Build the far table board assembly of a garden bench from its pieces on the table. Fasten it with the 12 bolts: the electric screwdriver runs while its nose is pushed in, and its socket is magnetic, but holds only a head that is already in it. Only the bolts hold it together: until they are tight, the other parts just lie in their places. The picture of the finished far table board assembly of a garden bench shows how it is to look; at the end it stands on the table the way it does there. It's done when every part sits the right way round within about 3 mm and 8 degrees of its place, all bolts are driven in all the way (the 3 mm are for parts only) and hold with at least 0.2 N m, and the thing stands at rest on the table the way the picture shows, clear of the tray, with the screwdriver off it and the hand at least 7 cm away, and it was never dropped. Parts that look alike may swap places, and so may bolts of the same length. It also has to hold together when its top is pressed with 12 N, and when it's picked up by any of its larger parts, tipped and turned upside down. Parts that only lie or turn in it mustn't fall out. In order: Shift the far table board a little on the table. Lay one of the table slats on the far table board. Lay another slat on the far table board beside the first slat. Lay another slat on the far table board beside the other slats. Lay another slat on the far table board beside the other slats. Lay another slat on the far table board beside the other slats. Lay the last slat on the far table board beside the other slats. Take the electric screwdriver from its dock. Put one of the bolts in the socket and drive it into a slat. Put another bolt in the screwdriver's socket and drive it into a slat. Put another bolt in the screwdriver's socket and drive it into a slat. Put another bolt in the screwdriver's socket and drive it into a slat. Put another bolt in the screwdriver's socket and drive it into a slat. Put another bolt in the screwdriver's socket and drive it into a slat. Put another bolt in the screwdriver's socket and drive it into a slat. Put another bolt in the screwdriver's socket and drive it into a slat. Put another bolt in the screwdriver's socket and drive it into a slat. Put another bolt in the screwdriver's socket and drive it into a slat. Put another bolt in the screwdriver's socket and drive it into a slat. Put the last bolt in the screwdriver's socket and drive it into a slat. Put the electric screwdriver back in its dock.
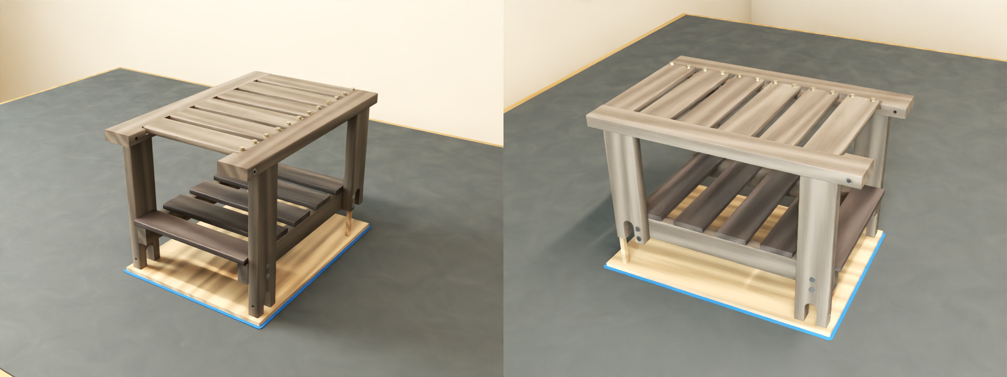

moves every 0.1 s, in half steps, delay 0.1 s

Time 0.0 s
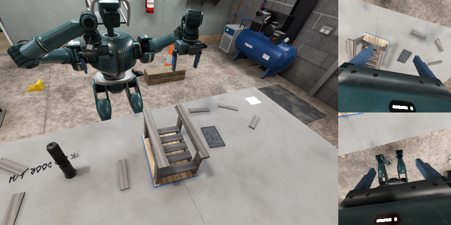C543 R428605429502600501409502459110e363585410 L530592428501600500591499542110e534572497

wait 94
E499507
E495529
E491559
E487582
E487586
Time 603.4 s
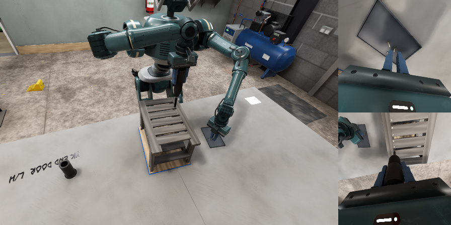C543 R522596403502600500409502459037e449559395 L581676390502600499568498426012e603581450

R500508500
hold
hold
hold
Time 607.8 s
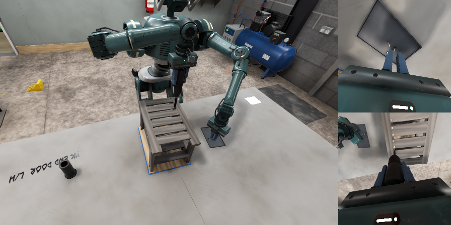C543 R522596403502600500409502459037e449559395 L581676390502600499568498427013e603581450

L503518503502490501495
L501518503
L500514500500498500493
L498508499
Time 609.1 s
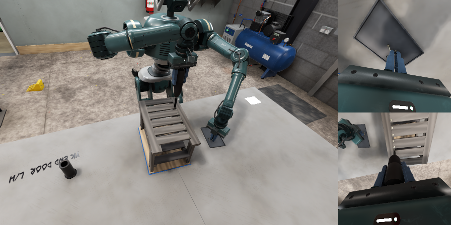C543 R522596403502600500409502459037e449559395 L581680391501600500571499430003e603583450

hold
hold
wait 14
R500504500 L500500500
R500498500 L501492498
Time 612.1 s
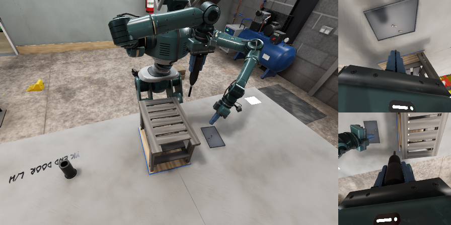C543 R541584413501600501409501459037e469547400 L573654404461590481477470407002e628577474

R532494517 L479460523444570512500
R514498508 L481462522439566510500
R503500503e498494504 L480462524434562510500
R500500500 L480460526432558509500
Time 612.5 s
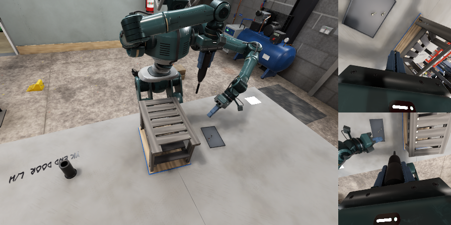C543 R549582417501600501409502459037e477546402 L570646410441576472442436450002e635585488

R498500499 L481460527430554506500
L480460524424550503500
L477462522422546502500
L474460523419542501500
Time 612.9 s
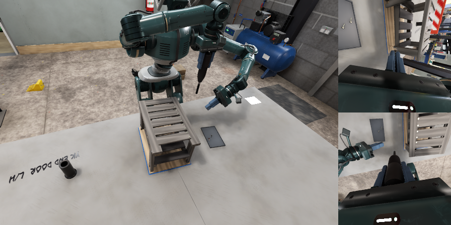C543 R549583417502600501409502459037e476545402 L566639416424555465437424515002e638594501

L473460521417536500500
L469462519415532499500
L465464515413526498500
L457468507413520498500e481554513
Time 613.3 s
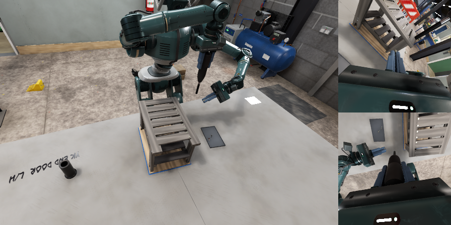C543 R549583417502600501409502459037e476545402 L561631421414532461450453572002e636604509

L452478498426514498500
L450492489454508499500
L458500486480502500500
L478502490494500499500
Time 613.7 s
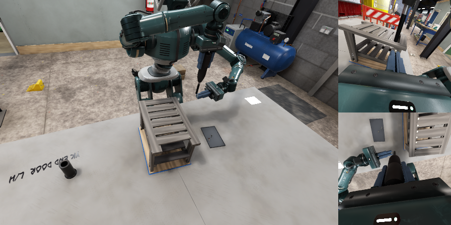C543 R549583417502600501409502459037e476545402 L551627419409512460459497591002e632615509

L493500497
L498500499
L497500501
hold
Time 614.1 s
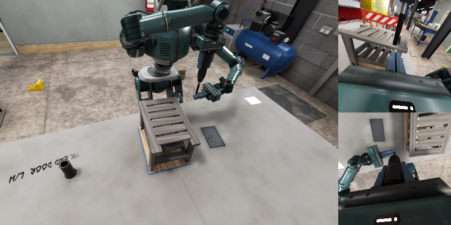C543 R549583417502600501409502459037e476545402 L548628418409511459459500591002e630617507

hold
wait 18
R499500502
R496506505
R495512506
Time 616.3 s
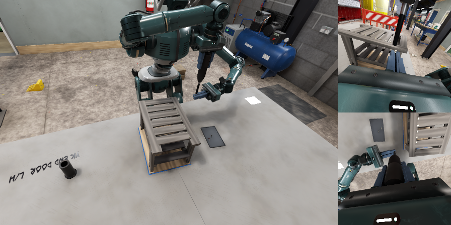C543 R548583417502600501409502459037e476545402 L548628418409511459459500591002e630617507

R495514506
R495514506
R497510503
R499506502
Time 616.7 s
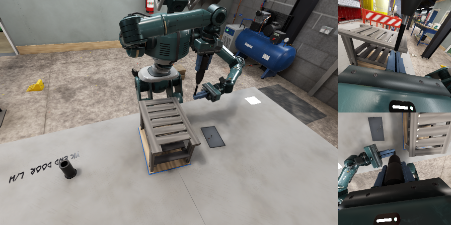C543 R547587419502600501409502459037e475547401 L548628418409511459459500591002e630617507

R500506500 L500498500
R500506500
R500506500
hold
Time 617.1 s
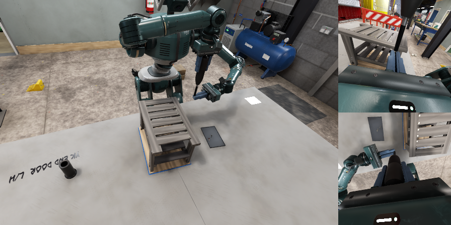C543 R547588419502600501409502459037e475547401 L548628418409512459459499591002e631617507

R500504500
hold
hold
hold
R500500500
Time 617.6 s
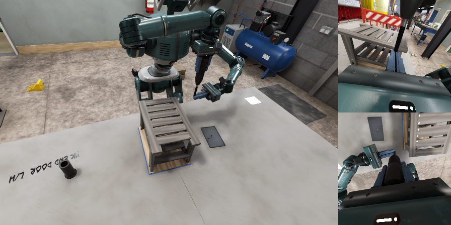C543 R547588419502600501409502459037e475548401 L548628418409512459459500591001e631617507

R500498500
R500498500
hold
hold
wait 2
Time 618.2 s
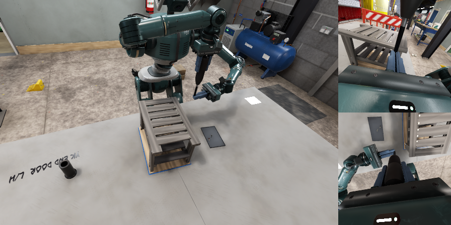C543 R547587419501600501409502459037e475547401 L548628418409511459459500591001e631617507

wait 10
R499498502
R499496502 L500500500500500500515
R500496500 L500500500500500500511
R500496500
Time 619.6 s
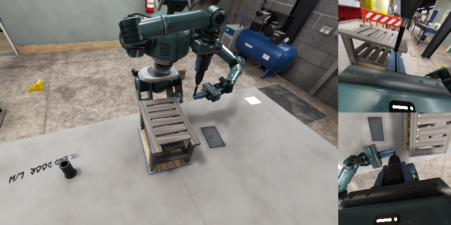C543 R547587419502600501409502459037e475547401 L548628418409511459459500591006e631617507

hold
hold
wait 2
R500492500
R500488500
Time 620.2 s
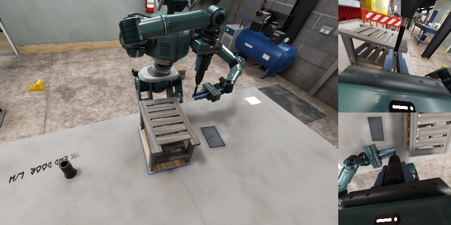C543 R547587419502600501409502459037e475547401 L548628418409511459459500591012e631617507

R500482500 L509498504
R500478500 L522498510498500499500
R496478500 L540504514494502493500
R490482498 L554514511488504482500
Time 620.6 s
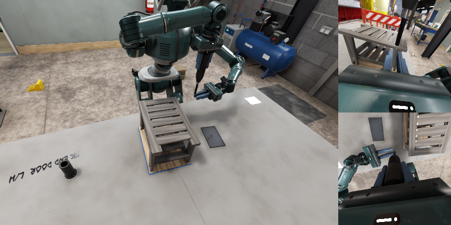C543 R547583418502600501409502459037e475546402 L551628419409512459459501591012e631616509

R472494490 L553528500474508460500
R452506481 L541540488461514441500
R435514473 L532548477456522432500
R426518469e423516485 L530550472458530428500
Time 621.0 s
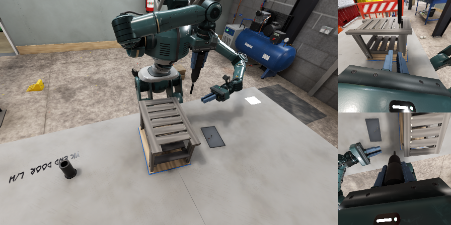C543 R539583415502600501409502459037e469547400 L562634418414533462473534590012e634611510

R426516469 L530552472459536429500
R430512471 L527552475463540431500e498480446
R449514477 L524552476466544434500
R469516486 L525550474470550436500
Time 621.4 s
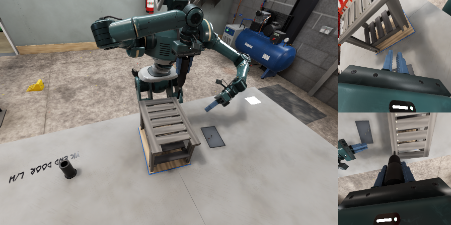C543 R524587409502600501409502459037e453551398 L569644411431565470524561576012e633608500

R485512493 L526550472476556437500
R495506496 L526548472479560438500
R498502499 L525546474484562442500
R499500502 L526544477490566445500
